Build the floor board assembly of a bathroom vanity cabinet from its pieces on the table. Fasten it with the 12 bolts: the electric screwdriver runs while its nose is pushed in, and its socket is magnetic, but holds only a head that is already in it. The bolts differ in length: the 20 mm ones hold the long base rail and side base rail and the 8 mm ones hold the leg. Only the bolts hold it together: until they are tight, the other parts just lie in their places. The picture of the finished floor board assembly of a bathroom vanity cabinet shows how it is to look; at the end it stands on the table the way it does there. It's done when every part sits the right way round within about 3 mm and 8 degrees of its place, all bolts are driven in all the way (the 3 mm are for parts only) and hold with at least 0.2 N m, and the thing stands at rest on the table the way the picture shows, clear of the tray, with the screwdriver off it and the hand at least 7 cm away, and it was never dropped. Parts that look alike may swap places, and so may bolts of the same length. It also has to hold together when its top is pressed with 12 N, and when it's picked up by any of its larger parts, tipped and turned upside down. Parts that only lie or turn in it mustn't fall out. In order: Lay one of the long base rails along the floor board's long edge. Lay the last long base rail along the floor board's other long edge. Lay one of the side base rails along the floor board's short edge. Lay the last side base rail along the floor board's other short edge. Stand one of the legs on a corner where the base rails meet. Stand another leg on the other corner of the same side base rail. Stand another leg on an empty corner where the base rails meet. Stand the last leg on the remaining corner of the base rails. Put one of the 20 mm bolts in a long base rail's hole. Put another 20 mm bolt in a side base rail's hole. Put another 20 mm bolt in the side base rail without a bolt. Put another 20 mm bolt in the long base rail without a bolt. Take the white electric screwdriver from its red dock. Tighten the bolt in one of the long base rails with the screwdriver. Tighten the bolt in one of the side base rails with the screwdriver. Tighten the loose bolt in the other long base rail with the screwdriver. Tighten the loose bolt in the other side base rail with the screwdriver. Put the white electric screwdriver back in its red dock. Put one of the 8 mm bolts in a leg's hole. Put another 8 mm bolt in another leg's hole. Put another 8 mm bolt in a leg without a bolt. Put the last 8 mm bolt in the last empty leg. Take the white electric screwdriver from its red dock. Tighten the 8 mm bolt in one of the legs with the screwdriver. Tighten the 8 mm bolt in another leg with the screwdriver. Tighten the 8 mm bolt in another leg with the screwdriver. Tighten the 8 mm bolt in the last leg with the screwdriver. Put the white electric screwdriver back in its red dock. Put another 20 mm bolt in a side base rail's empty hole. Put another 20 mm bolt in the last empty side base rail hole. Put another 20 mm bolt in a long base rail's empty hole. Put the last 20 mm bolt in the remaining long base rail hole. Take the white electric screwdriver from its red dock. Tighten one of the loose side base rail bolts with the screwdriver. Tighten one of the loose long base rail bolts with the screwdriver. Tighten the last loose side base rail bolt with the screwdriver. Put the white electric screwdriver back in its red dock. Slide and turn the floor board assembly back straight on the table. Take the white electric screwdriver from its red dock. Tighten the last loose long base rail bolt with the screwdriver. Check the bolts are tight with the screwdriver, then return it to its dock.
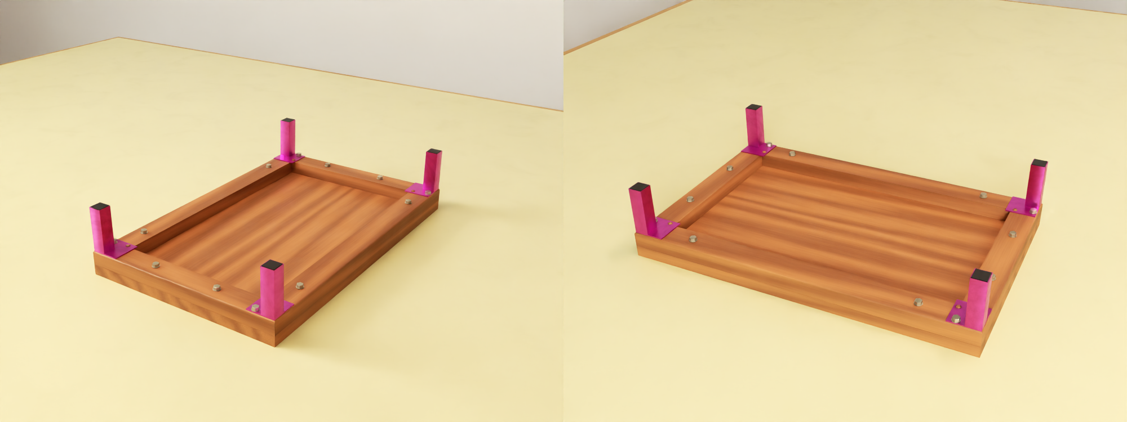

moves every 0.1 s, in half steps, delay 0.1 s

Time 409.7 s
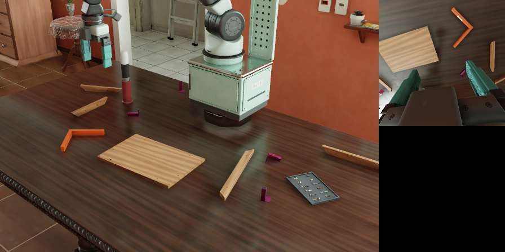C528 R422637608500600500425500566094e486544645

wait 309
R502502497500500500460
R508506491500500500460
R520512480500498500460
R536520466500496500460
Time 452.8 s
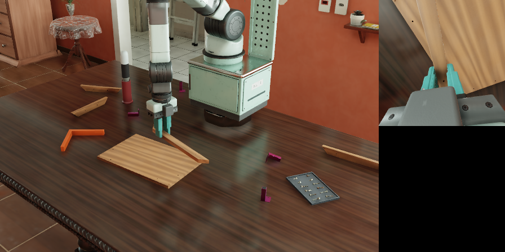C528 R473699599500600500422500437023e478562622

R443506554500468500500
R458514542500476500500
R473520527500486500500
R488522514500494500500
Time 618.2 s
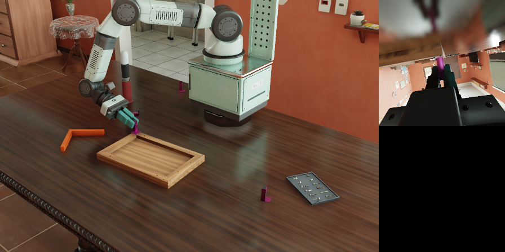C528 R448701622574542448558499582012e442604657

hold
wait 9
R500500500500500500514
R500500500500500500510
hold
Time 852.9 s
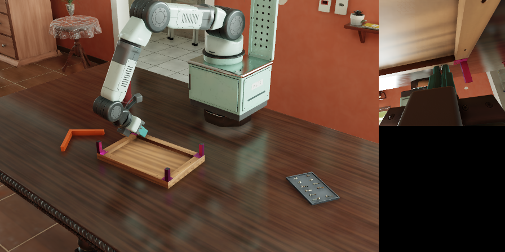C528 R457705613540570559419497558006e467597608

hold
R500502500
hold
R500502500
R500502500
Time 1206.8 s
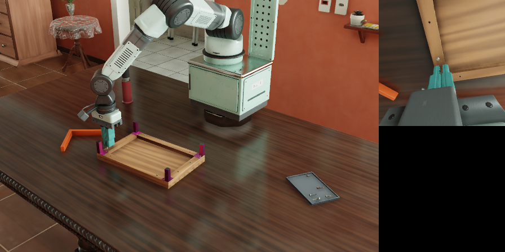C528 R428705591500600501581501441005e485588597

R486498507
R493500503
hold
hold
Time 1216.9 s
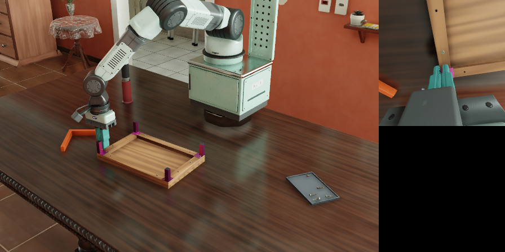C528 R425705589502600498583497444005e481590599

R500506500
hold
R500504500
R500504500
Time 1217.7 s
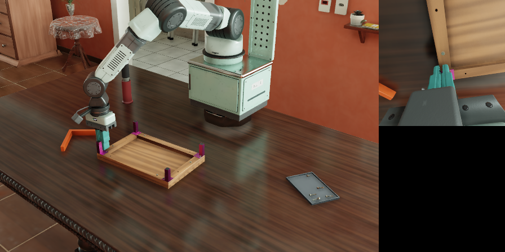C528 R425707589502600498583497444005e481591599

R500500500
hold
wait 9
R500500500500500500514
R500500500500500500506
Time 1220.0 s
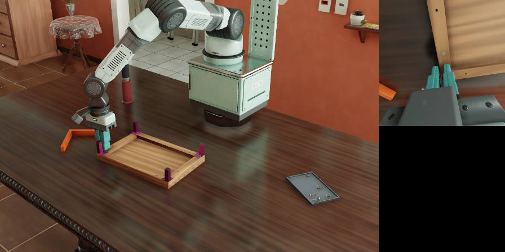C528 R425707589502600498583497444011e481592599

R497490505
R489488517
R484490528
R483490530
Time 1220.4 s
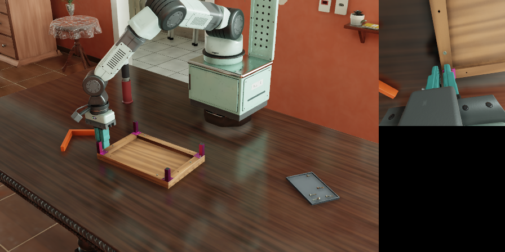C528 R424705591502600498583497444011e480590600

R486492525
R493496514
hold
R500500500
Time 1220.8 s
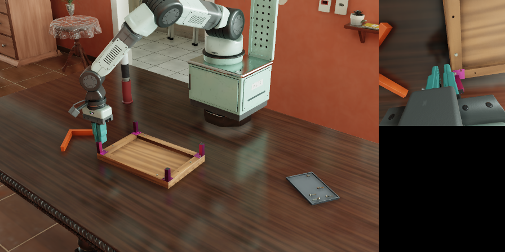C528 R421704595502600498583497444011e478589602

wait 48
R500498500
R500492500
R500482500
R503470499500498500500
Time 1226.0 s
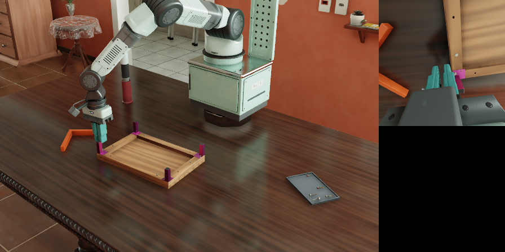C528 R421703595502600498583497444011e478588602

R507462500501492498500
R516462498503484499500
R525468495504478498500
R533476493506470499500
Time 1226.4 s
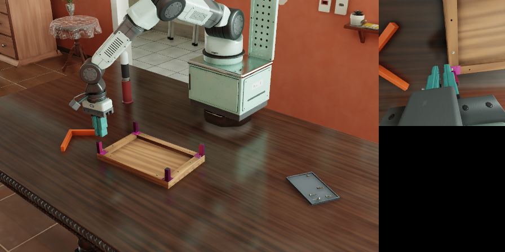C528 R423696595503600499586497449011e481583602

R536484492506466499500
R540488490507462497500
R540488490507460497500
R539490492507460497500
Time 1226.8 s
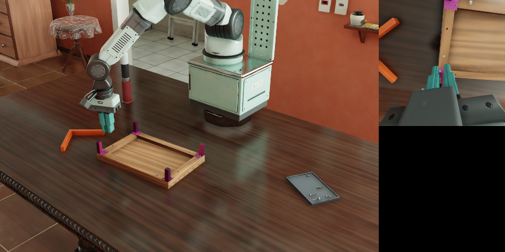C528 R430692594504600503595497470011e486578601

R539490492506460499503
R539488492507462500500
R540488490507462500500
R537488491507462500496
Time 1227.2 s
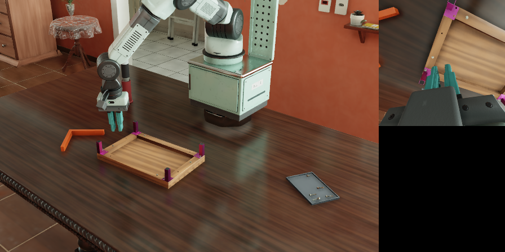C528 R438690592503600509600497498014e493575600

R539490492506462502500
R539490492506462502500
R539490492506462502500
R536488492506462502500
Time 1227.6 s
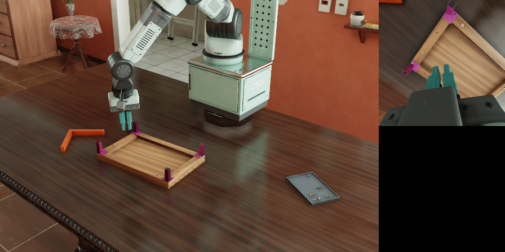C528 R446688590499599514597498526010e500571599

R537488491506462502500
R537490491505462503500
R538490489505460503500
R537490491505462503500
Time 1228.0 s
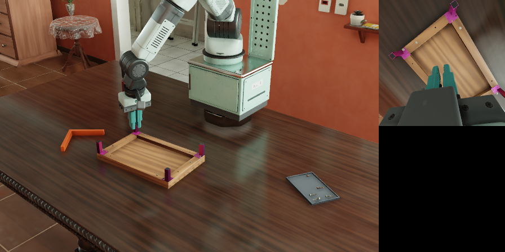C528 R454686588493598517586498551010e508567599

R538492489507462504500
R539494487504462505500
R539496487504462505500
R538496489504462505500
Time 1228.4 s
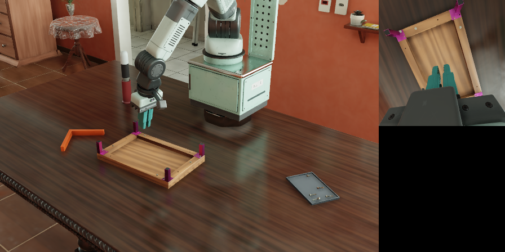C528 R462684586485597517569498573010e516564599

R536496488504460505500
R536498488503460507500
R538498486503462507500
R538498486503462507500
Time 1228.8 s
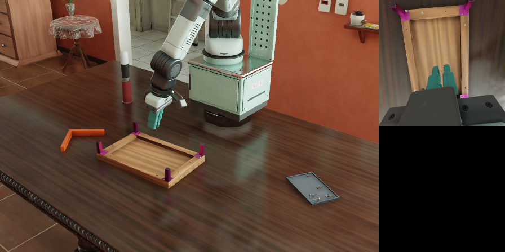C528 R470683583477596514546498589010e524561600

R538500486501462506500
R539502487501462506500
R539502487501460506500
R538500489501460506500
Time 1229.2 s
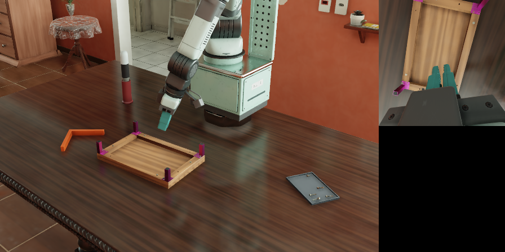C528 R478683580469595508520498598010e532559601

R539500487500460507500
R540498486498462506500
R538496486498462506500
R539496485498462506500
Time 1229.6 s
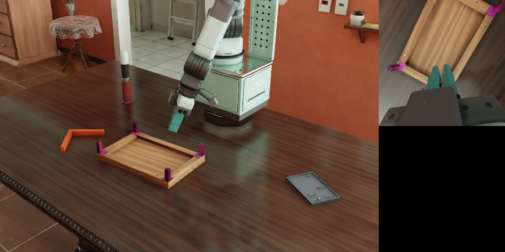C528 R486683578464593499491498600010e540558602

R539498485498460506500
R538500486498460506500
R538500486497462505500
R540502486497462505500
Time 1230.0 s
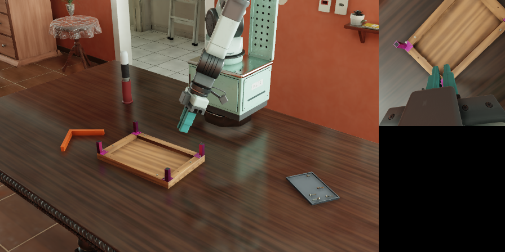C528 R494683575462592487464498593010e547557604

R541502484497462505500
R543502485497462505500
R542502487497460505500
R540500486495460504500
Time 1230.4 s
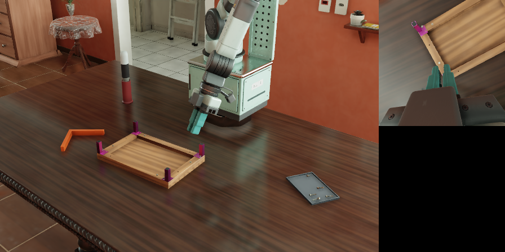C528 R502683572464590475440498580010e554558606

R541498484495462504500
R543498482495462504500
R544500483495462504500
R543498485493462503500
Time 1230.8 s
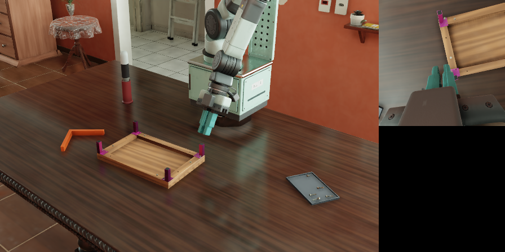C528 R511683569470588462420498560010e559558608

R542496487493462503500e518504505
R541498489494462501500
R544500488494460501500
R545498486493460500500
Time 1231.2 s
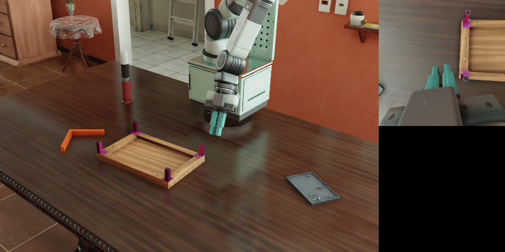C528 R520683566480585452407498536010e563559609

R545498489493460500500
R545500489493462500500e511508498
R547500490494462501500
R549500487493460500500
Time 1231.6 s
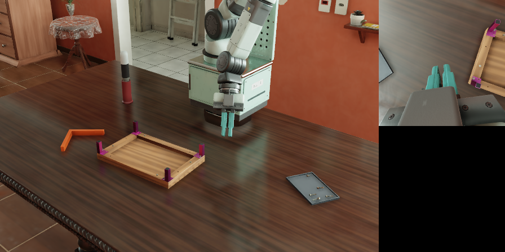C528 R529682563494583444400499509010e564560608

R549500487494460498500
R548500488494460498500
R548498488494462498500
R545498489492462497500e499510490
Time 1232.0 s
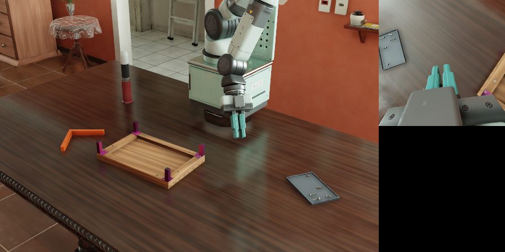C528 R539682561511580441402499480010e564561607

R545500489493462496500
R544504491495460497500
R543508492495460497500
R543514492495460497500e497524479
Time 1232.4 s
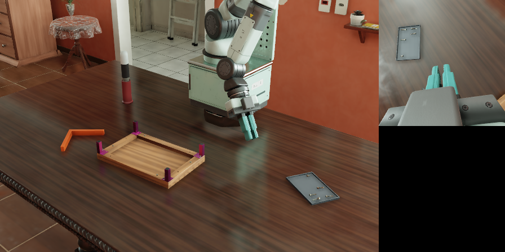C528 R548683559528577443411499454010e563563605

R545516493496462495500
R547516495496462495500
R545516496494462494500
R548516496494460494500e503530481
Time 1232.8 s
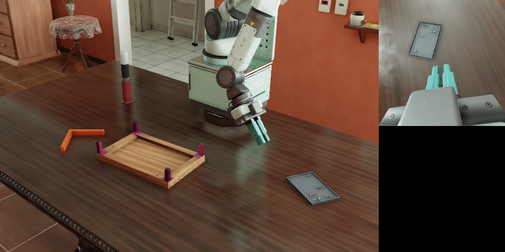C528 R557686557545575451427499431010e562568601

R547516495496462495500
R545516493498462496500
R545518493497462493500
R544518495497462493500
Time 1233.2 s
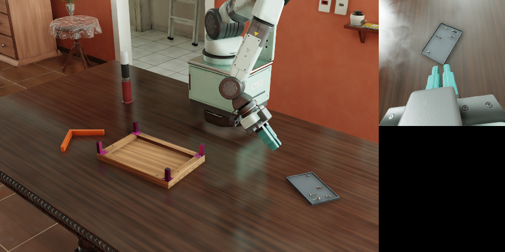C528 R567689556560571464449499414010e562574597

R541518496497462493500e505538482
R543518497499460494500
R543520497499462494500
R543518497500462493500
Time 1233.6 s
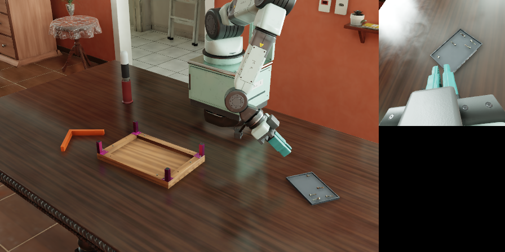C528 R576693555571568482475499403010e563582593

R537516498500464493500
R520508499
R507504500500492500500
hold
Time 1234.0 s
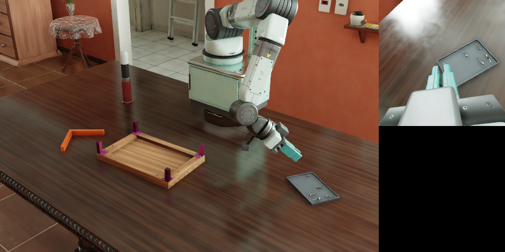C528 R583696554576565498498500400010e563588590

hold
hold
R506502499499496497500
R520508499501482496500
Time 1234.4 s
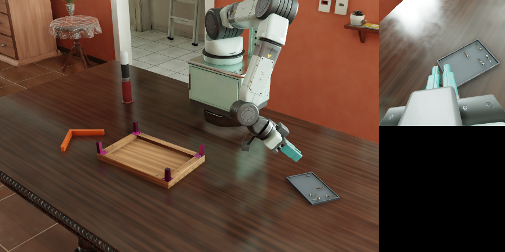C528 R583696554576565499499500400010e563588590

R534514499501468496500e513540492
R540518497501464496500
R537520498502466494500
R530524498502472494500
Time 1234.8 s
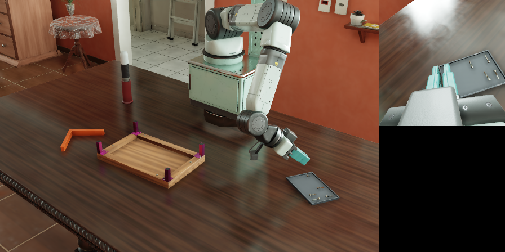C528 R590699554576563516520500402010e565595588

R522526500501480496500
R512528500499488497500
R503526499
R498520499
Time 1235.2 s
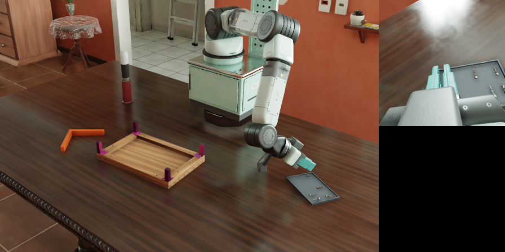C528 R594705554575561526533500406010e565604586

R498512499500500500500
R500506500
hold
hold
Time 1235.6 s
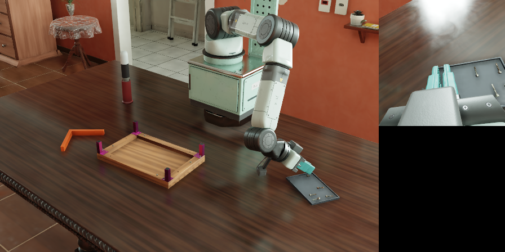C528 R594707554575560526533500406010e565607586

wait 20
R500502500
R501506498
R501512498
R501514498
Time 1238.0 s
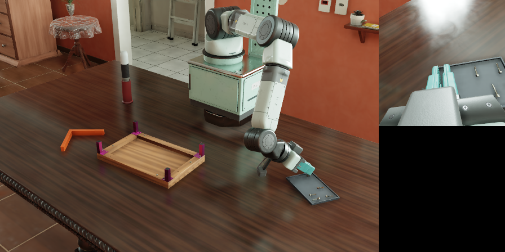C528 R594708553575561526533500406010e565607585

R498510499
R499506497
R499504497
R501502498
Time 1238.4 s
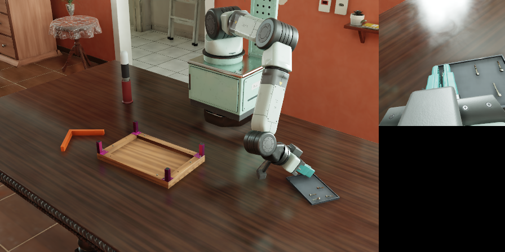C528 R594710553575560526533500406010e565609585

R501502498
hold
R501502498
R500504500
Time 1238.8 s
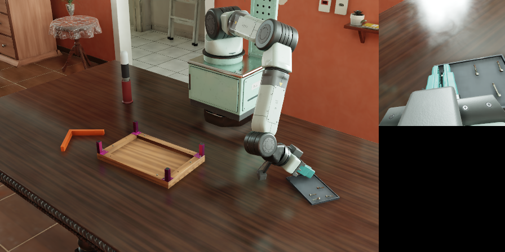C528 R594710553575560526533500406010e564610585

hold
R500504500
R500504500500500500497
hold
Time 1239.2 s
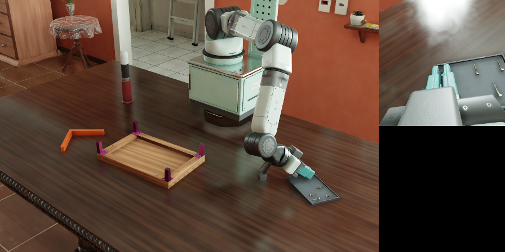C528 R594711553575560526533500406010e564610585

hold
R500502500500500500497
hold
hold
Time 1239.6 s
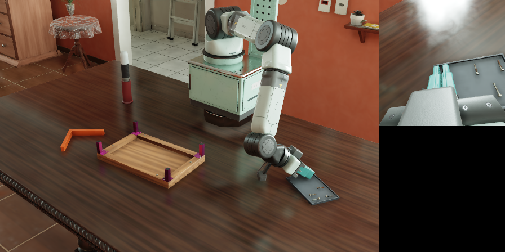C528 R594711553575560526533500406006e564611585

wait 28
R498496499
R498490499
R493480496499502502500
R484472495499502504500
R464472489497506508500
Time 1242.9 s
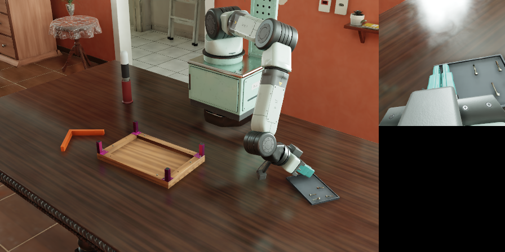C528 R593709552575561526532500405006e564609585

R442476483497508512500e492468502
R416484479495512516500
R406490479495514518500
R394496479496518521500
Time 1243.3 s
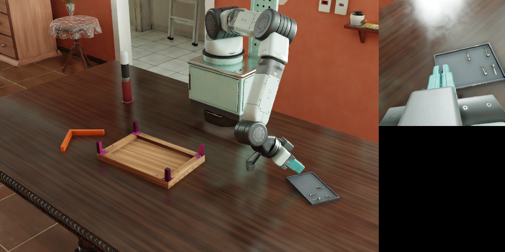C528 R582704549572567520527500404006e562602585

R394500483496516521500
R387502486496518521500e476488496
R388500492497518522500
R388498496497518522500
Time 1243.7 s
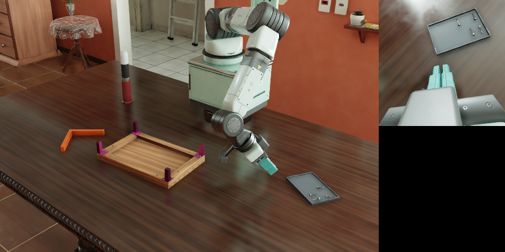C528 R560704546563577509515500401006e556598584

R385498501497516522500
R383502507499516523500
R386502514501518524500e481496497
R391500520502518523500
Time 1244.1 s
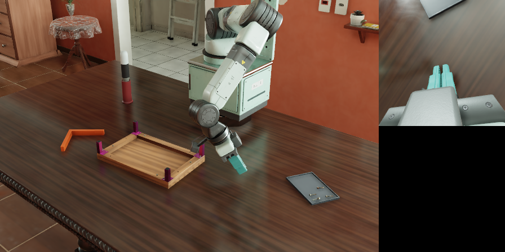C528 R536703546550586501502500400006e551595584

R392498527502518523500
R388496532502518523500e481496497
R388498537502518523500
R390498540504518524500
